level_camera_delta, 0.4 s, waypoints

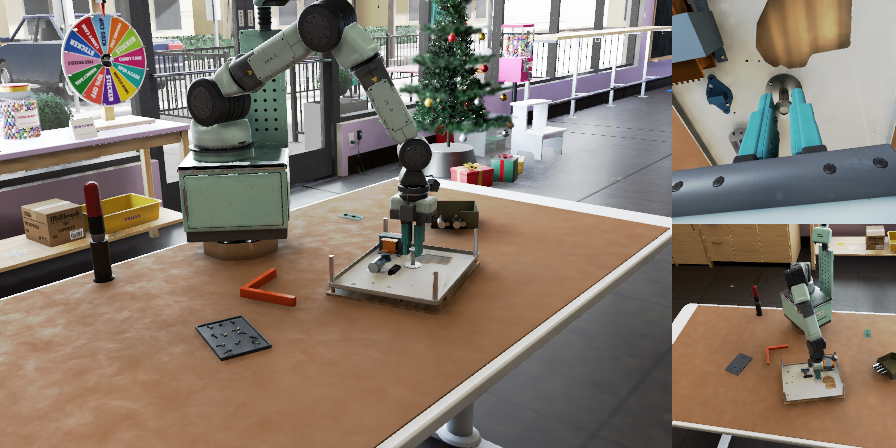R 163 513 1439, 0 100 0, 89 0 -45, 17. Camera 572, -1 30 95, 100 2 0

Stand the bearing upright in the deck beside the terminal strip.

R500501500500500500515
